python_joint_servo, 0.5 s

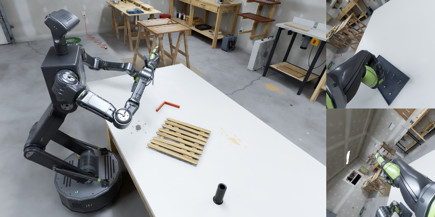R joints 60 28 -53 101 87 -17 68, 511 79 417, -21 97 10, 97 20 11, 0, tips 68 93 79, 22 40 73, 5 35 65, -12 32 63, -28 42 72. L joints 23 48 -33 106 16 -90 83, 479 366 26, 3 -2 -100, -63 -77 0, 0, tips 18 -40 106, 19 -53 107, 6 -44 69, -10 -41 61, -22 -40 55. Torso joints 397. Base. Camera 274 -1210 942, 21 78 -59, 97 -23 4
right.servo_j([1.039, 0.486, -0.923, 1.763, 1.523, -0.291, 1.192])
right.gripper.move(0.000)
right.move_thumb(0.068, 0.093, 0.079)
right.move_index(0.022, 0.040, 0.073)
right.move_middle(0.005, 0.035, 0.065)
right.move_ring(-0.012, 0.032, 0.063)
right.move_little(-0.028, 0.042, 0.072)
left.servo_j([0.407, 0.842, -0.584, 1.844, 0.277, -1.577, 1.448])
left.gripper.move(0.000)
left.move_thumb(0.018, -0.040, 0.106)
left.move_index(0.019, -0.053, 0.107)
left.move_middle(0.006, -0.044, 0.069)
left.move_ring(-0.010, -0.041, 0.061)
left.move_little(-0.022, -0.040, 0.055)
torso.move(0.397)
base.move(0.000, 0.000, 0.000)

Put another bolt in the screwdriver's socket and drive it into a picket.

right.servo_j([0.875, 0.541, -0.763, 1.688, 1.770, -0.335, 0.814])
right.move_thumb(0.065, 0.095, 0.079)
right.move_index(0.022, 0.042, 0.068)
right.move_middle(0.005, 0.037, 0.059)
right.move_ring(-0.012, 0.034, 0.059)
right.move_little(-0.028, 0.041, 0.071)
left.servo_j([0.368, 1.031, -0.568, 2.035, 0.463, -1.403, 1.217])
left.move_thumb(0.018, -0.041, 0.105)
left.move_index(0.019, -0.052, 0.107)
left.move_little(-0.021, -0.040, 0.056)
